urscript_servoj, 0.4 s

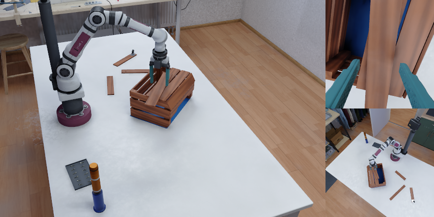R joints 17 28 87 -22 76 89, 415 -126 203, 0 0 -100, 79 -61 0, 65. Camera -82 -1475 1144, 28 74 -61, 94 -35 2
servoj([0.2946, 0.4934, 1.5228, -0.3764, 1.3332, 1.5539])
rq_move(46)

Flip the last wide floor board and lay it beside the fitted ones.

servoj([0.3012, 0.5182, 1.5544, -0.3524, 1.2637, 1.5709])
